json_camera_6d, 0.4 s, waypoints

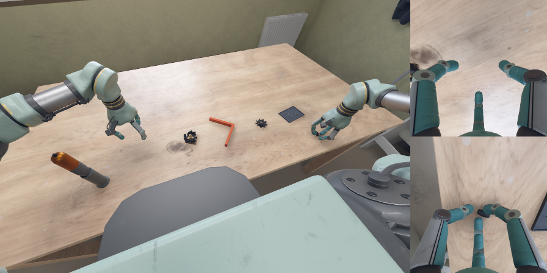R 544 -11 688, 0 58 81, 5 -81 58, 22, tips 0 -20 147, 16 9 147, -17 9 147. L -291 -19 596, 0 58 81, -88 39 -27, 83, tips 0 50 147, 43 -25 146, -43 -24 146. Base. Camera 1336, 0 -57 -82
{"right": {"position": [0.544, -0.011, 0.688], "rotation": [-0.999, -0.040, 0.029, 0.050, -0.813, 0.580], "gripper": 0.022, "thumb": [0.000, -0.020, 0.147], "index": [0.016, 0.009, 0.147], "middle": [-0.017, 0.009, 0.147]}, "left": {"position": [-0.291, -0.019, 0.596], "rotation": [0.475, 0.717, -0.511, -0.880, 0.387, -0.275], "gripper": 0.083, "thumb": [0.000, 0.050, 0.147], "index": [0.043, -0.025, 0.146], "middle": [-0.043, -0.024, 0.146]}, "base": [0.000, 0.000, 0.000]}

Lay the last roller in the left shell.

{"right": {"position": [0.543, -0.007, 0.693], "rotation": [-0.999, -0.033, 0.023, 0.041, -0.813, 0.581], "gripper": 0.022, "thumb": [0.000, -0.019, 0.147], "index": [0.016, 0.010, 0.147], "middle": [-0.017, 0.009, 0.147]}, "left": {"position": [-0.291, -0.019, 0.596], "rotation": [0.475, 0.717, -0.511, -0.880, 0.387, -0.274], "gripper": 0.084, "thumb": [0.000, 0.050, 0.147], "index": [0.043, -0.025, 0.146], "middle": [-0.043, -0.025, 0.146]}, "base": [0.000, 0.000, 0.000]}
